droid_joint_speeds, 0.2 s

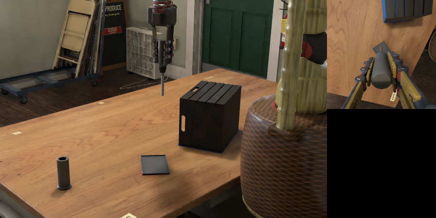R joints -15 1 29 97 -1 53 -95, 523 130 380, -1 -1 -100, -94 -34 1, 30. Torso joints 311. Base. Camera -644 1264 778, 67 -66 -34, -70 -72 1

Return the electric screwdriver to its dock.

[-0.41, 0.20, -0.06, -0.23, 0.00, 0.08, 0.41, 0.88, 0.000, 0.000, 0.000, 0.00]
